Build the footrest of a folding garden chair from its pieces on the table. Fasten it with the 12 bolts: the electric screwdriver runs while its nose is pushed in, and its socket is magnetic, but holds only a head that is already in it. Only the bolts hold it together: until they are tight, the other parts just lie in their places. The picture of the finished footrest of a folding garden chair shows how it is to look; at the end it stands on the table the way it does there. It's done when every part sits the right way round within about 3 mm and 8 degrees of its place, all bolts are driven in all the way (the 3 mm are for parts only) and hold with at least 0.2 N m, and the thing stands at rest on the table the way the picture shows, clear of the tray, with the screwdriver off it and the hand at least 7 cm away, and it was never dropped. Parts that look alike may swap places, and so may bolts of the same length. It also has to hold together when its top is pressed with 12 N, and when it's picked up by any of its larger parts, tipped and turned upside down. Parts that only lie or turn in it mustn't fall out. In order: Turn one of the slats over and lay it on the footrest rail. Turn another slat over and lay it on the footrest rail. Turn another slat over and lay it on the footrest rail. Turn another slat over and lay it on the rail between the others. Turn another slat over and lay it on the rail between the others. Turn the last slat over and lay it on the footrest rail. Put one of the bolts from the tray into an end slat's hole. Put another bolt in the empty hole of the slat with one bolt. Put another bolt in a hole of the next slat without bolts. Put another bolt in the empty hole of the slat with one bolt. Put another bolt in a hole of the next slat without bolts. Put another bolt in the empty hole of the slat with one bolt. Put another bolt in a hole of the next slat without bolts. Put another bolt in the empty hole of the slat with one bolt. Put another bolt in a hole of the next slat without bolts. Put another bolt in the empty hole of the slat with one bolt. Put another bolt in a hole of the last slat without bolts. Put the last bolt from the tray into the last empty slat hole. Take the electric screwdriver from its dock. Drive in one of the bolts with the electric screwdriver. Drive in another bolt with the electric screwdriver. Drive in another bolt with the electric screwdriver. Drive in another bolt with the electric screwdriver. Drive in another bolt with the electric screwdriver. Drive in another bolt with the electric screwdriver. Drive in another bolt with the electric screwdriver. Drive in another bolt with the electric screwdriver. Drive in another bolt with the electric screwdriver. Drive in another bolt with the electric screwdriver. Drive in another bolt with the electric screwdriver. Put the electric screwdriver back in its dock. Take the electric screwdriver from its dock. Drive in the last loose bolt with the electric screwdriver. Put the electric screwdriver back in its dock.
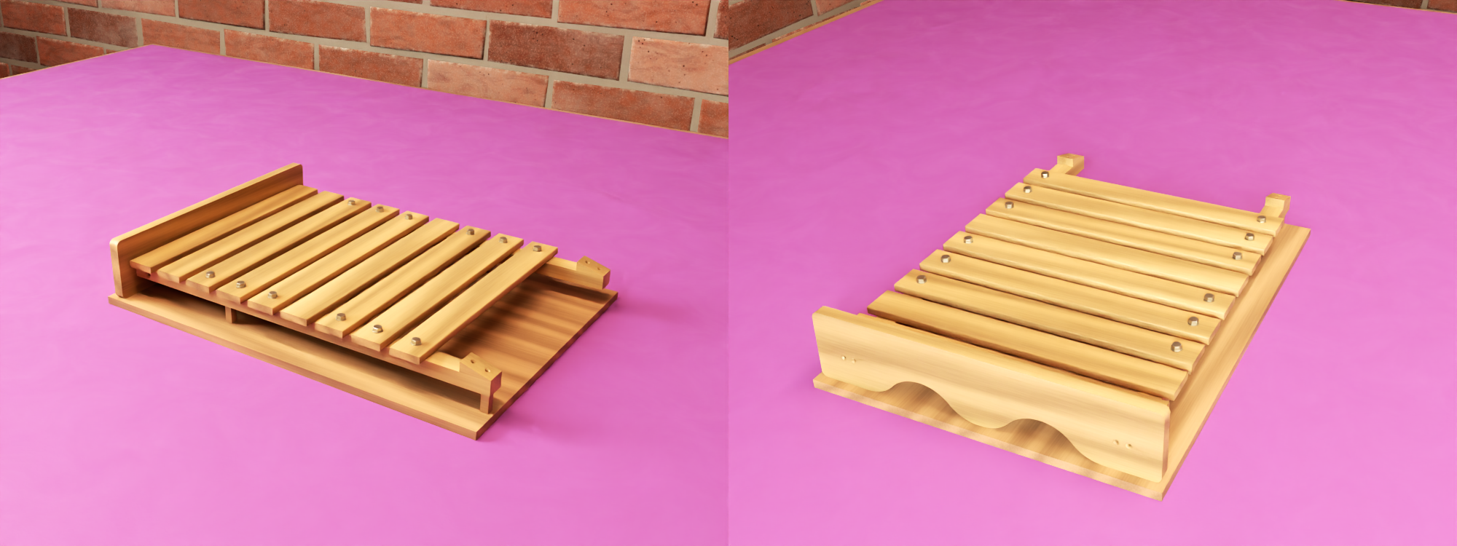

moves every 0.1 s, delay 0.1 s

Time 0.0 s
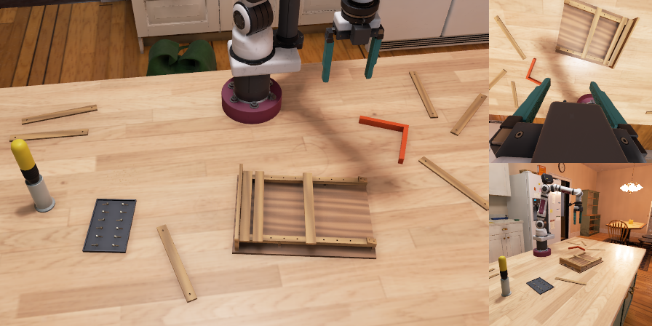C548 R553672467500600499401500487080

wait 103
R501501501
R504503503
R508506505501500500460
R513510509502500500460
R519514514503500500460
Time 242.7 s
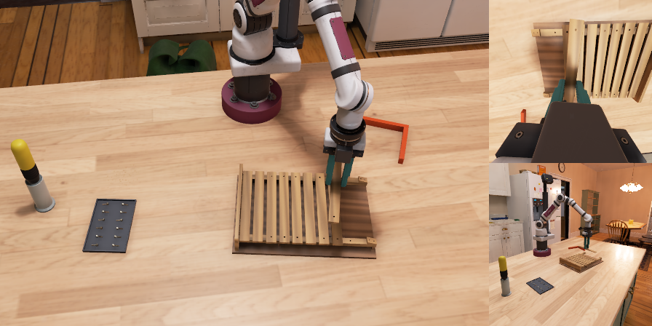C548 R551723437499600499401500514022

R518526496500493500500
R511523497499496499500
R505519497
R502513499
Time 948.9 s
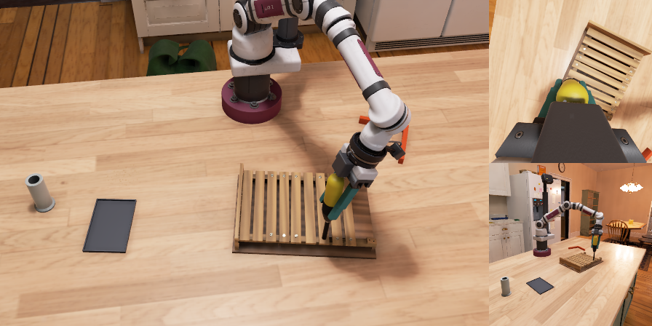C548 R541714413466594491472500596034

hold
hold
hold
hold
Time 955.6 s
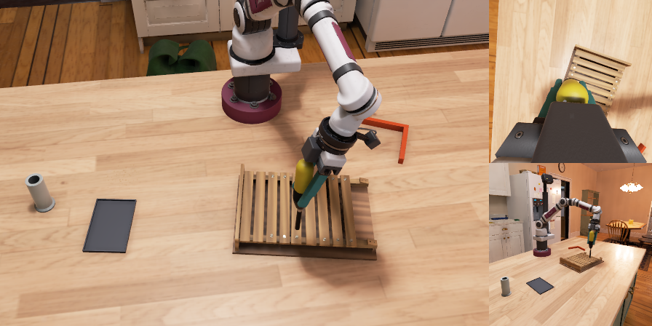C548 R524702412466594495484500599034

R480504503500505500500
R485503502
R491501501
hold
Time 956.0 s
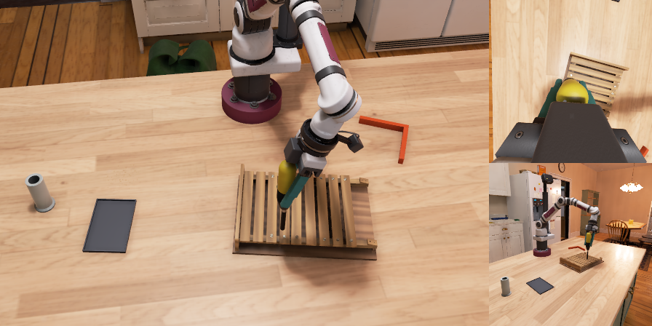C548 R517704414466594496489500599034

hold
R500499500
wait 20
R500500500501501500500
R500502499502501499500
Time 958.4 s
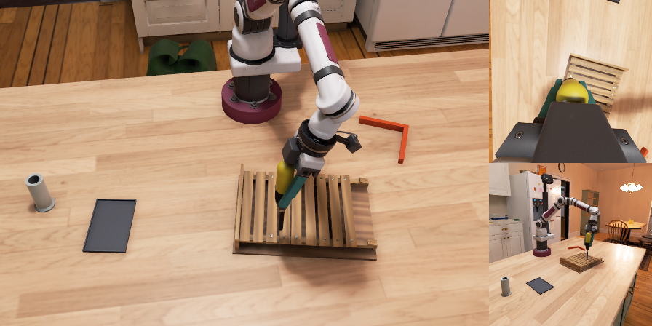C548 R517704414466594497489500599034

R499506496503500497500
R498509494505500495500
R498511493506500493500
R498510494506500493500
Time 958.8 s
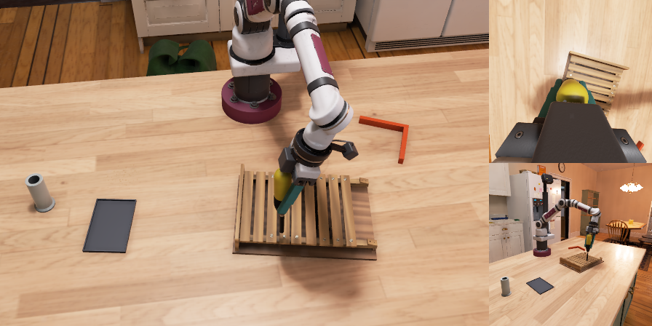C548 R516707412472596503490494599034

R498508495505499495500
R499506497
R500504499500500499500
R501503500
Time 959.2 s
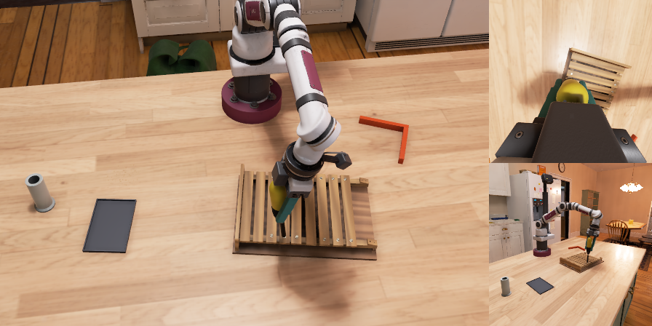C548 R515711410478597509488489599034

R501503500
R501504501
R500504501
hold
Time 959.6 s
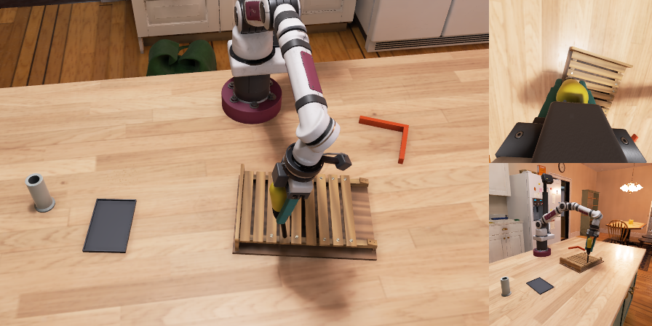C548 R516712410479597509489489599034

R500503500
R501502501499500502500
R503501503497500504500
R505501505495500506500
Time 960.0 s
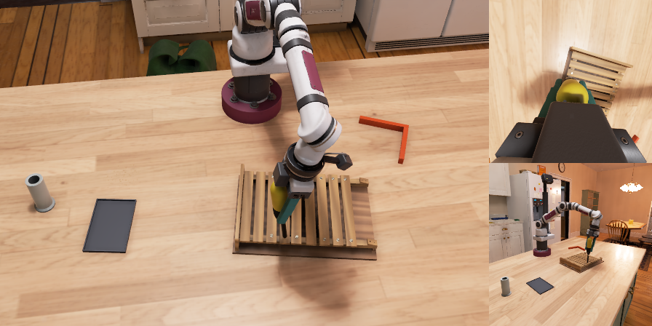C548 R516712411477597507489490599034

R506501506494500507500
R506501507494500507500
R505501506495500506500
R503502504497500503500
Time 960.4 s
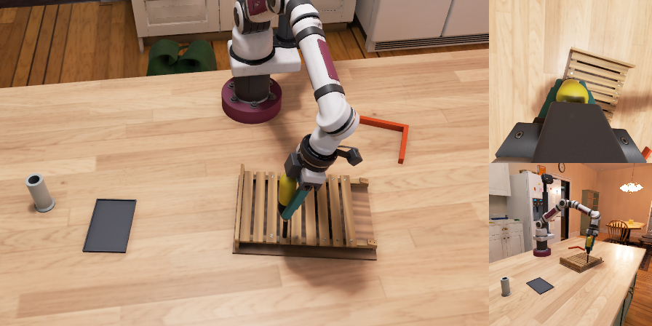C548 R519712413467594498489498599034

hold
R500503500
R500504500
hold
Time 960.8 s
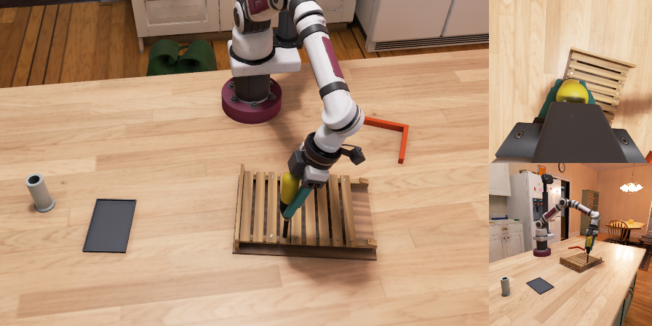C548 R519712414465594497489499599034

hold
hold
hold
hold
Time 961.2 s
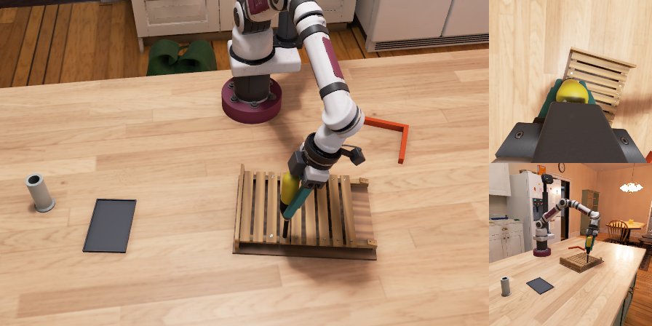C548 R519712414465594497489499599034

R500503501
R500504501
R500505500
R499505500
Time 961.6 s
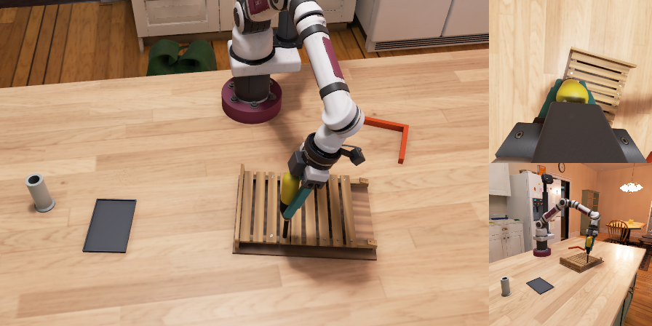C548 R519713414465594497489499599034

R499505500
R500506501
hold
hold
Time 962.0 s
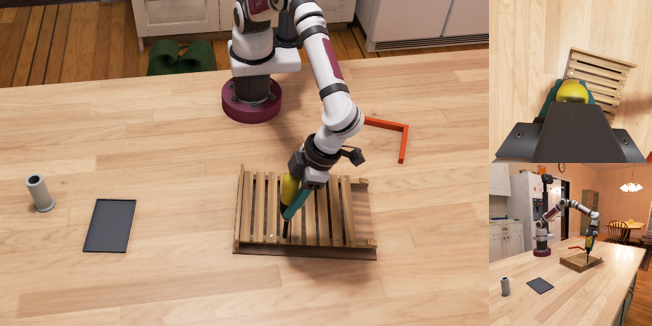C548 R520713414465594497489499599034

R499506500
hold
hold
hold
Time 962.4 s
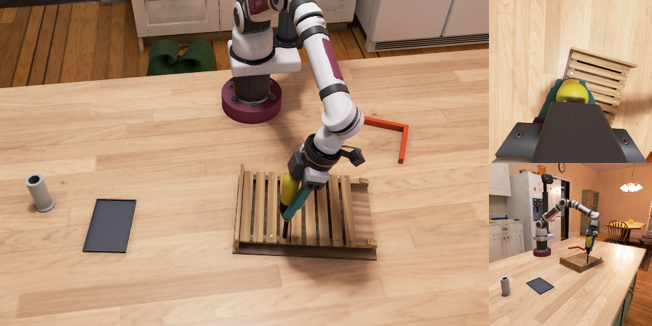C548 R519713414466594497489499599034

hold
hold
hold
R500506501
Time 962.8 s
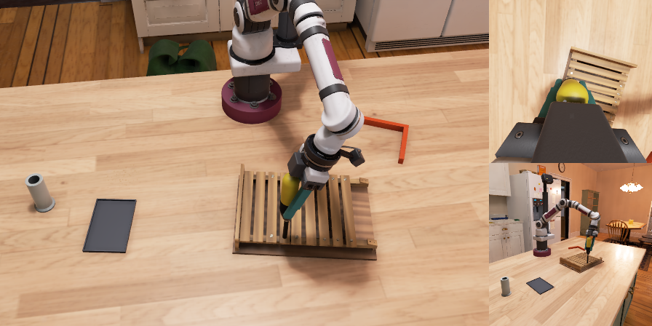C548 R519713414466594497489499599034

hold
hold
R499506500
hold
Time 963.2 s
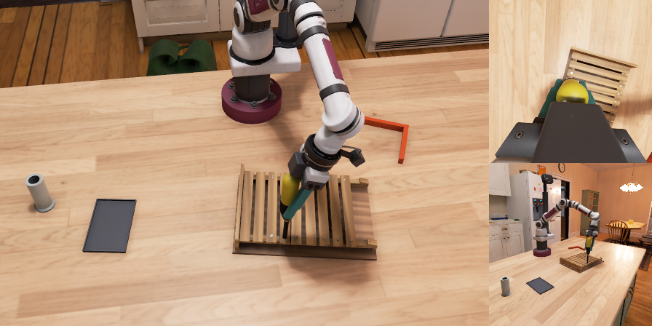C548 R520713414465594497489499599034

hold
hold
hold
hold
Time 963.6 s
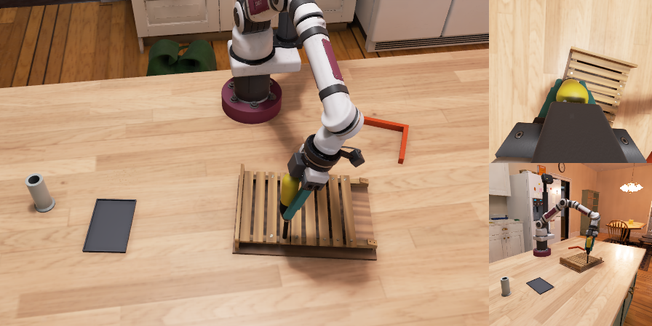C548 R519713414466594497489499599034

hold
hold
hold
hold
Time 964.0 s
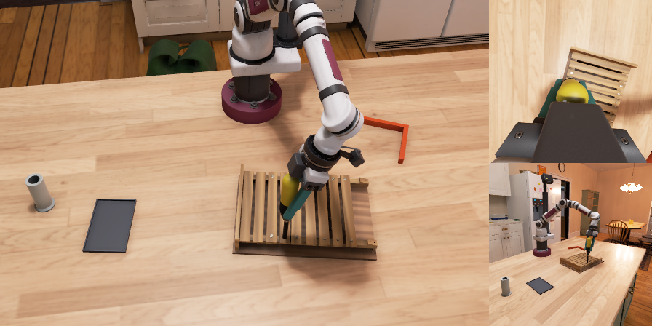C548 R519713414466594497489499599034

hold
hold
hold
hold
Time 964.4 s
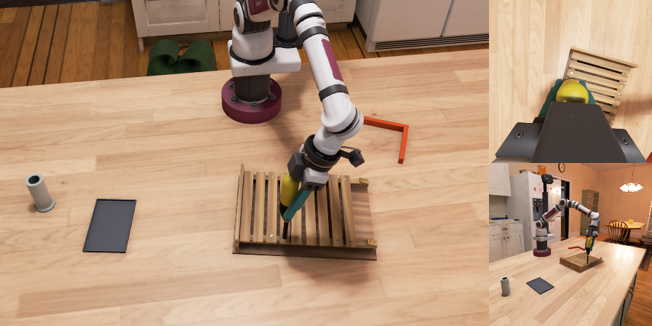C548 R519713414466594497489499599034

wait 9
R500503500
R500500500500500500500
R500499502499500500500
R499499504496500499500
R499500507493500499500
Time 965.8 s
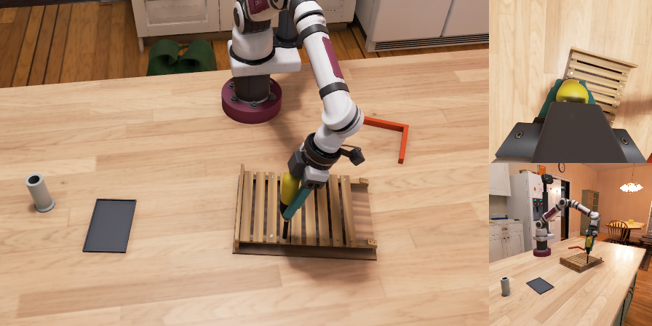C548 R519713414465594495489501599034

R499500509491500499500
R499500511490501499500
R498501511490501499500
R498502511491500499500
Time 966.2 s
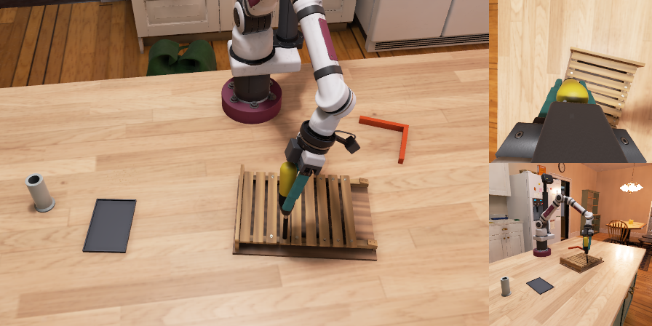C548 R519713418467592480489518598034

R498502511491500499500
R499502511491501499500
R499502511492501499500
R499502509494500499500
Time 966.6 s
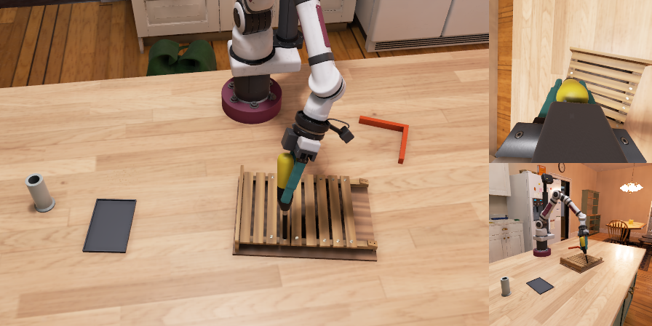C548 R519714422469588464489534593034

R499502506496500499500
R500499504497500499500
R500497502
R500494498502500500500
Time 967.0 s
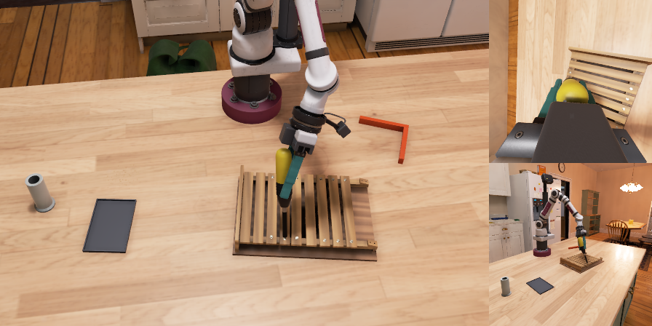C548 R518714425470586458489540591034

R500492497504501501500
R500492498504501501500
R500491499503500500500
R498489498505501500500
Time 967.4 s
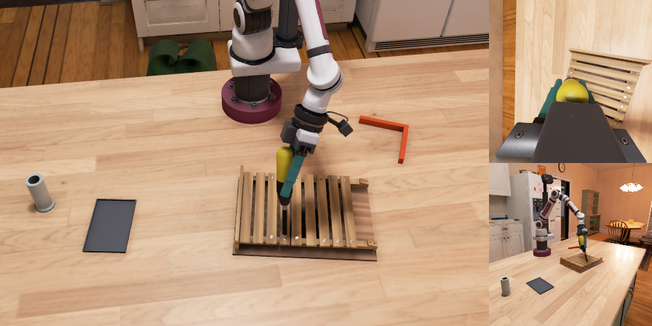C548 R518711424469588463490535593034

R496487497508502501500
R493489493512503501500
R489492488514504501500
R488495487514503501500
